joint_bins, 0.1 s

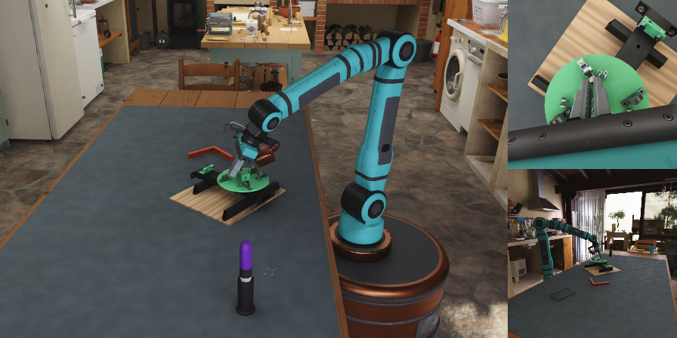R joints -34 -10 122 -20 48 -149, 545 264 113, 45 1 -89, 22 -97 10, 6. Base. Camera 379 1782 846, 6 -90 -43, -100 -7 1

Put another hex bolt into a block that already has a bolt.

129 128 128 130 127 128 0 128 128 128
